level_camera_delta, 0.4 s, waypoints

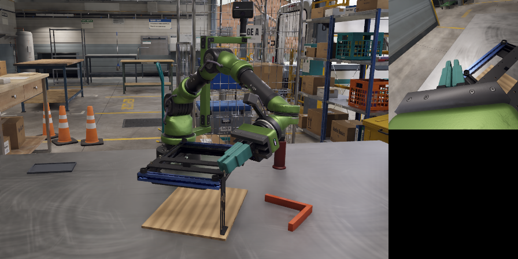R 68 248 752, -70 39 -60, -65 0 76, 6. Camera 431, 0 22 97, 100 0 0

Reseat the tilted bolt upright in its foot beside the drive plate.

R491501510500500500494
